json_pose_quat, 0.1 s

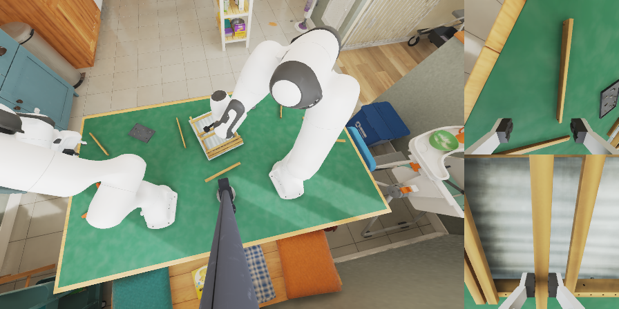R 382 -52 68, 0 1 -100, 96 27 0, 14. L 419 773 72, 21 -33 -92, 50 -77 39, 70. Camera -105 -11 887, 35 -7 -93, -21 -98 0
{"right": {"position": [0.382, -0.052, 0.068], "rotation": [0.004, -0.602, -0.798, -0.002], "gripper": 0.014}, "left": {"position": [0.419, 0.773, 0.072], "rotation": [0.191, 0.939, 0.279, 0.055], "gripper": 0.070}}

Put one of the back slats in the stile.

{"right": {"position": [0.382, -0.050, 0.065], "gripper": 0.000}}
